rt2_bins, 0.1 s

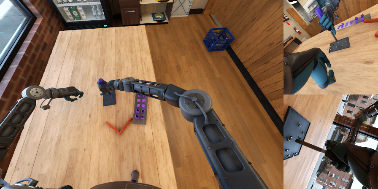R 525 322 145, 59 75 -28, -78 62 1, 0, tips 65 96 79, 21 29 73, 5 27 64, -11 31 65. L 421 479 72, 0 0 -100, -71 71 0, 3, tips 18 -34 107, 18 -60 108, 6 -43 74, -10 -40 66. Base. Head 7 66. Camera 219 7 704, 41 5 -91, 12 -99 0

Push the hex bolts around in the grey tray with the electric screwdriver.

0 127 128 126 127 129 129 255 128 128 128 128 128 128 128 128 128 128 128 128 128 128 128 128 128 128 248 128 128 128 128 128 128 128 128 128 128 128 128 128 128 128 128 128
